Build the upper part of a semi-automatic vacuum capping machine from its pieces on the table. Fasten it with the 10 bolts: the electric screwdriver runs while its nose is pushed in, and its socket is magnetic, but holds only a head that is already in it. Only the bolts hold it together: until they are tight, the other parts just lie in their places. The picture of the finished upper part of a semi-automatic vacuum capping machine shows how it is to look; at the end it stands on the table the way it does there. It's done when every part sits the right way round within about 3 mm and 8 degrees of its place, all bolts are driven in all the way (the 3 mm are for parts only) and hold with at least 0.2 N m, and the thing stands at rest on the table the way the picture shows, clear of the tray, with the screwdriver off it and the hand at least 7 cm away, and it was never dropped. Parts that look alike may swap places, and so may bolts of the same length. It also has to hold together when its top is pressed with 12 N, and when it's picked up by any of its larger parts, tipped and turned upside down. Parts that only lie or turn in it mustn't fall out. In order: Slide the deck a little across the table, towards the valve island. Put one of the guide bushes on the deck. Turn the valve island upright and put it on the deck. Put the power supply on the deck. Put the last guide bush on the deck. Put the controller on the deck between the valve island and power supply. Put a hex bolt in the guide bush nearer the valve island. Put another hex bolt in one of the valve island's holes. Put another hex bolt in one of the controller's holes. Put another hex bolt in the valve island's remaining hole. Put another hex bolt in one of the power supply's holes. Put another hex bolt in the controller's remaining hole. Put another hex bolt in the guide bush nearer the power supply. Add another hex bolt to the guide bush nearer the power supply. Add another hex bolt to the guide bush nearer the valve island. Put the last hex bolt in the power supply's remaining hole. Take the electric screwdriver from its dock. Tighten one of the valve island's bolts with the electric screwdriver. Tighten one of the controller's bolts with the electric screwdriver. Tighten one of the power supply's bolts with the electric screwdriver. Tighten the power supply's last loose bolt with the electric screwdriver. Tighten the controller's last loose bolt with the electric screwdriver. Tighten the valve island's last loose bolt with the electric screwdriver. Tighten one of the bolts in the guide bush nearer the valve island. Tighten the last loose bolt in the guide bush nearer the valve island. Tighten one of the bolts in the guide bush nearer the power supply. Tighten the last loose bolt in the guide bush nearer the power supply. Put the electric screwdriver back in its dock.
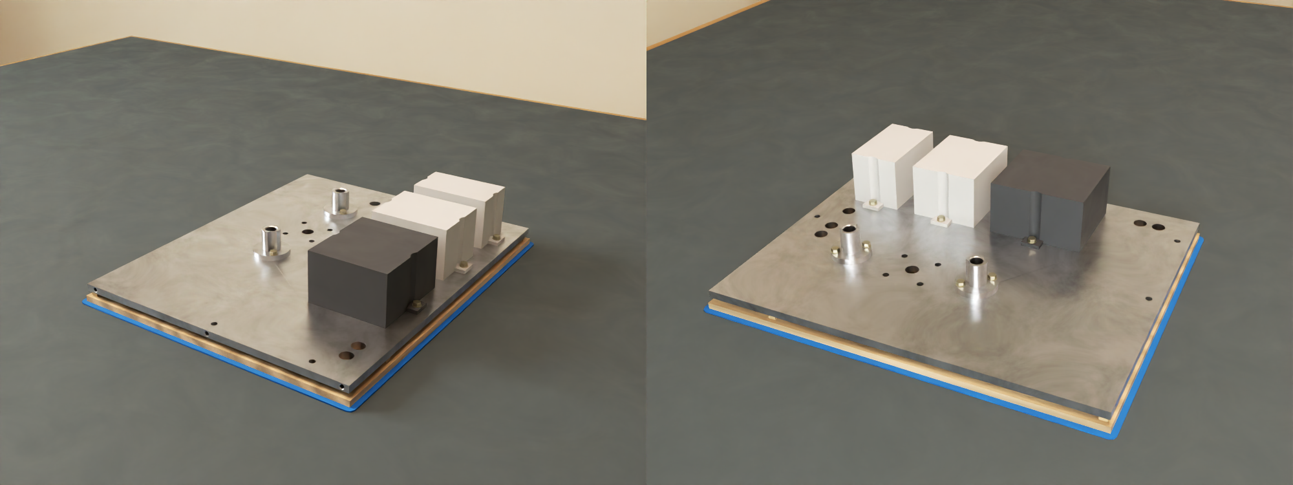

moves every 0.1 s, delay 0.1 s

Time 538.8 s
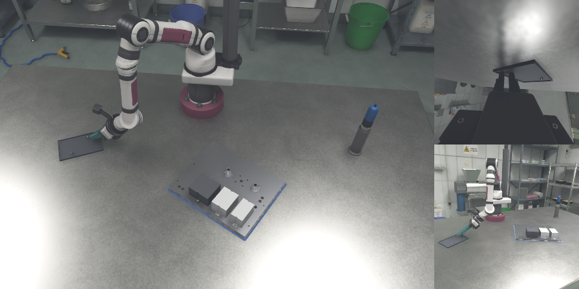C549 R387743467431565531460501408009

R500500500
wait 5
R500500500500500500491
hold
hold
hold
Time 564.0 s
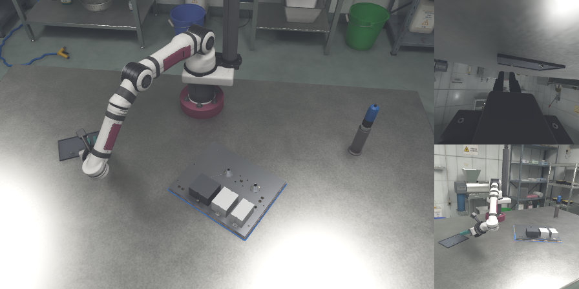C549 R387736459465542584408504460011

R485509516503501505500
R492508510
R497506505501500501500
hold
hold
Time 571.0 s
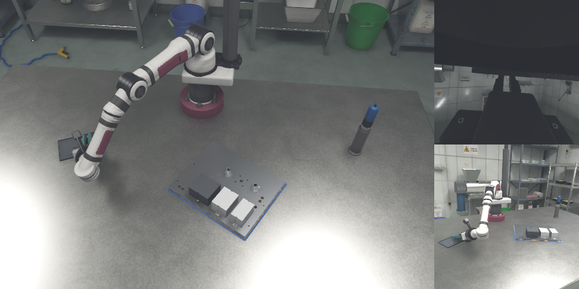C549 R381742466469538587406501466011

hold
hold
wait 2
R501500500500500500489
hold
hold
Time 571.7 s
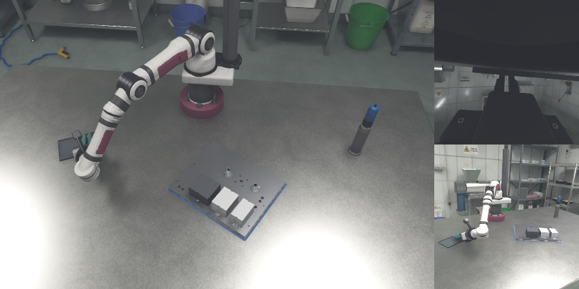C549 R382742466469538587406501466006

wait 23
R500496500
R500492500
R504487499499502501500
R510483499498503502500
R521483496495506503500
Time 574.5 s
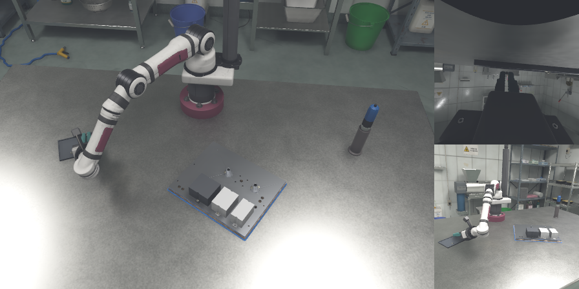C549 R383738466469539587406499467006

R532486492492510505500
R542490489489514507500
R549493488486516508500
R553495487485517508500
R554495486485518508500
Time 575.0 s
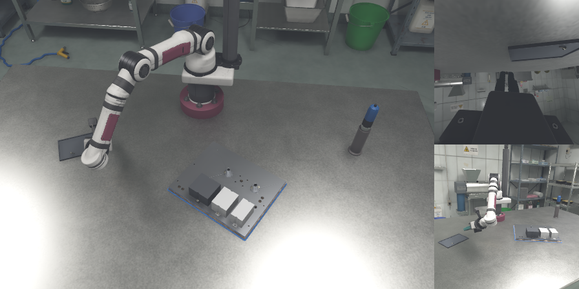C549 R403732461481553582402482489006

R554496484486518508500
R554497483486518508500
R554498483485518508500
R554498484484518508500
R554499483485518508500
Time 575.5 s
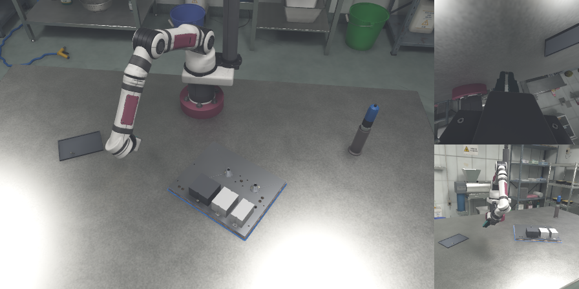C549 R433731453494573568409468526006

R553499482485517508500
R552499481485517508500
R552499480485518508500
R553499482485518508500
R552499484484517508500
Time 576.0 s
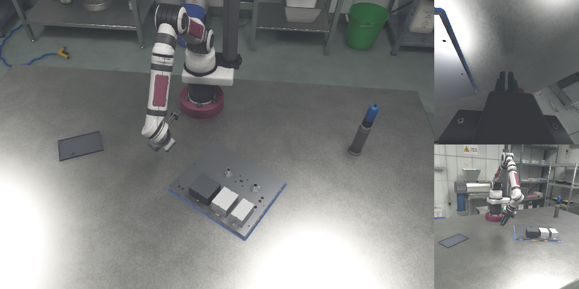C549 R462730444497589546428466561006

R551499484484517507500
R550500483485517507500
R550502482485517508500
R550502481485516508500
R548501482485515507500
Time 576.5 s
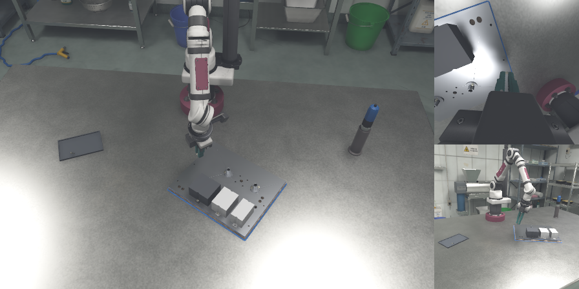C549 R490731435491597521456477587006

R544501484486514506500
R538502487488513505500
R531502489490510504500
R522504492493507503500
R515506493495506502500
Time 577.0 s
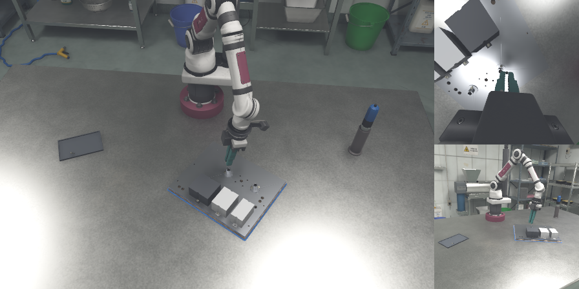C549 R510732428482598502479494598006

R508509495497504501500
R502512498498502501500
R499511499
R499508499
R499504499
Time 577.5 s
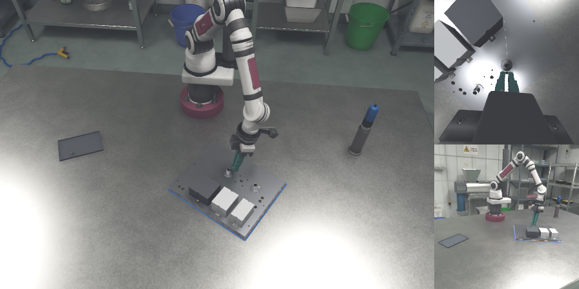C549 R513737426480598499484498599006

hold
hold
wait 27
R500501500
R499502500
R498502500
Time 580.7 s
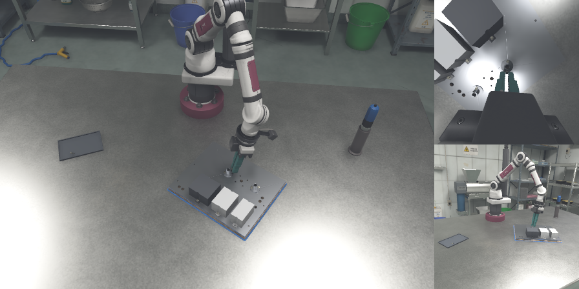C549 R513738426480598499484498599006

hold
hold
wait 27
R500501500498500499500
R500503500496500499500
R500503500
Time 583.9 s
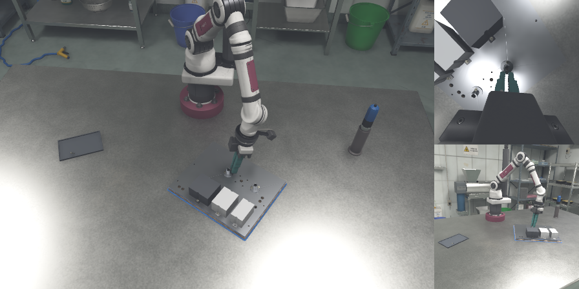C549 R513739426481598496484501599006

R501502500
R501502500
R500503500
R500503500
R500503500
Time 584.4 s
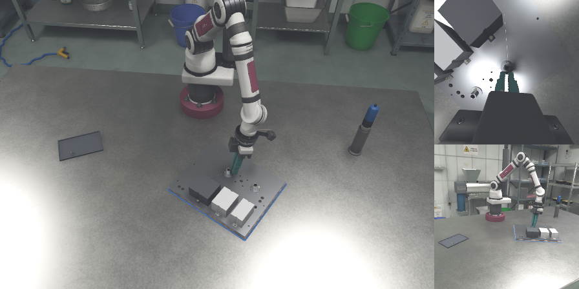C549 R513740426481598495484502599006

R500502500
R500501500500500500515
R500501500500500500505
hold
hold
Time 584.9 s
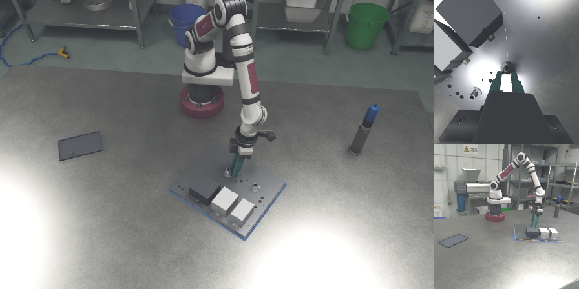C549 R513741426481598495484502599011

hold
hold
hold
hold
hold
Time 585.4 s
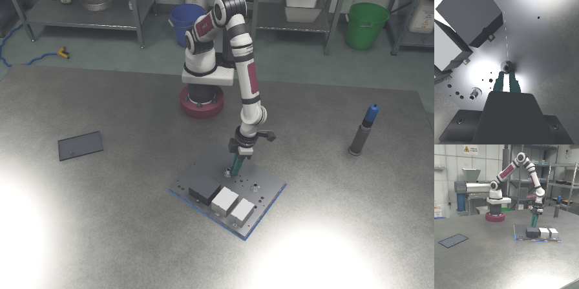C549 R513741426481598495484502599011

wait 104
R500499500
R501496500
R502493501
R503488501
R502484501
R498485501500500499500
